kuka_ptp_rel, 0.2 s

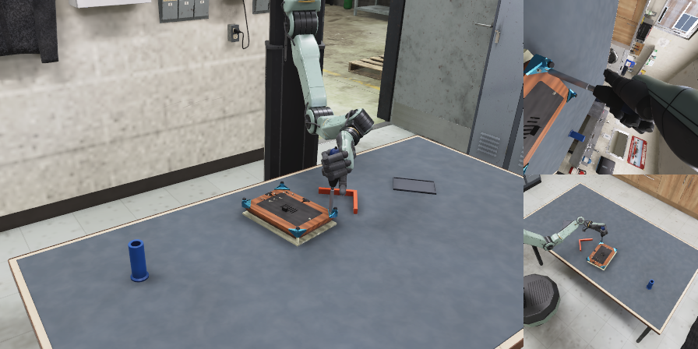R joints -13 33 82 -54 -62 -29, 821 -36 186, 27 -90 -33, 96 29 0, 0, tips 79 116 94, 28 42 95, 7 37 78, -15 37 70. Torso joints 537. Base. Camera 2132 -265 836, -90 5 -44, 5 100 1

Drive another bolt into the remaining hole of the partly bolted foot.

; hold
